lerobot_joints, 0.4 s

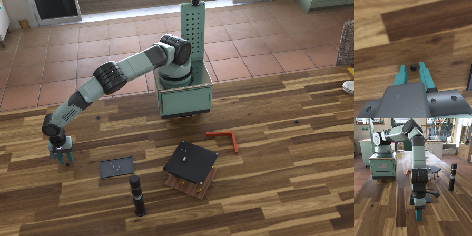R joints 48 76 -37 69 49 50 85, 234 -580 29, 0 0 -100, 0 100 0, 30. Camera 1272 -223 1213, -71 11 -70, 18 98 -3
{"j1.pos": 47.6, "j2.pos": 75.9, "j3.pos": -37.0, "j4.pos": 69.4, "j5.pos": 49.5, "j6.pos": 50.4, "j7.pos": 85.1, "grip.pos": 32}

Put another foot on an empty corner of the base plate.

{"j1.pos": 47.9, "j2.pos": 77.7, "j3.pos": -36.8, "j4.pos": 67.8, "j5.pos": 49.5, "j6.pos": 50.0, "j7.pos": 85.8, "grip.pos": 32}
